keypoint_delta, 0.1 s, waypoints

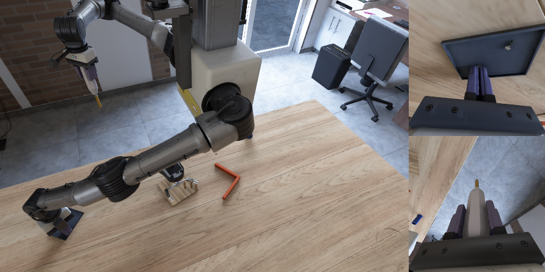R -428 531 798, 0 100 0, -93 0 37, 34. L -499 922 366, 15 98 -11, 61 0 79, 2. Base. Camera 1701, 1 73 68, 100 -2 0

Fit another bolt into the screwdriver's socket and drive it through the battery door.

R500499500468499512531499488 L500500501502500501496500494
